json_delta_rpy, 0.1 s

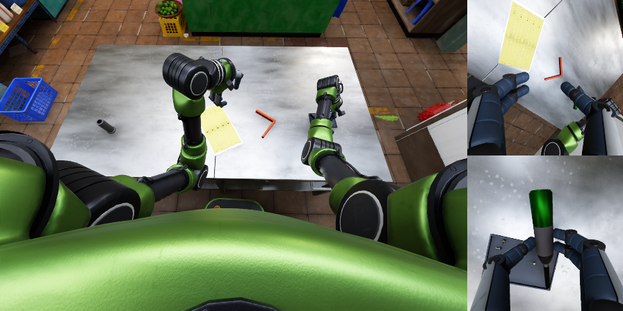R 589 -452 814, -38 -5 -93, -36 93 9, 23, tips 0 -22 145, 12 19 146, -12 18 146. L 491 41 1129, 35 -13 -93, 65 -68 34, 50, tips 0 34 145, 12 -33 146, -12 -33 146. Base. Camera 89 1 1577, 36 2 -93, 6 -100 0

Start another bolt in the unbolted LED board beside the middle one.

{"right": {"position": {"x": -1.4, "y": -1.2, "z": -0.4}, "rotation": {"roll": 0.4, "pitch": -0.6, "yaw": 0.0}, "grip": 0.06}, "left": {"grip": 0.40}}
